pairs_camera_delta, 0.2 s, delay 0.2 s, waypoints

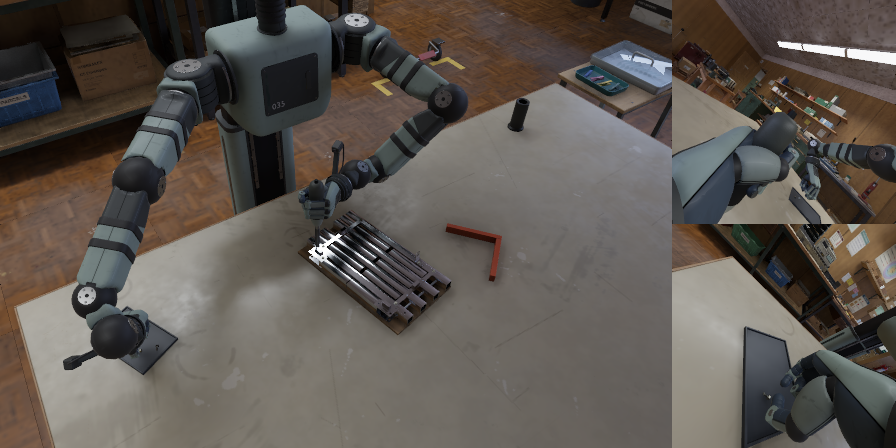R -391 238 1039, -1 70 72, -23 -70 68, 4, tips 14 27 90, 15 52 92, 5 36 62, -8 34 55. L -89 -42 1113, -95 14 -29, -31 -61 73, 0, tips 31 -55 85, 16 -28 62, 5 -27 61, -7 -24 56. Base. Camera 939, 1 -70 -71

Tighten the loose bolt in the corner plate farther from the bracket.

R: position x=+1 y=+0 z=+0 grip=+1 thumb thumb_x=+0 thumb_y=+0 thumb_z=+0 index index_x=+0 index_y=+0 index_z=+0 middle middle_x=+0 middle_y=+0 middle_z=-1 ring ring_x=+0 ring_y=+0 ring_z=+0 | L: position x=+0 y=-4 z=-5 rotation rx=+0.0 ry=-0.2 rz=+0.2 thumb thumb_x=-3 thumb_y=-5 thumb_z=-3 index index_x=+2 index_y=-8 index_z=-18 middle middle_x=-1 middle_y=-10 middle_z=-15 ring ring_x=-1 ring_y=-12 ring_z=-11 | base forward=+0 left=+0 turn_left=+0.0
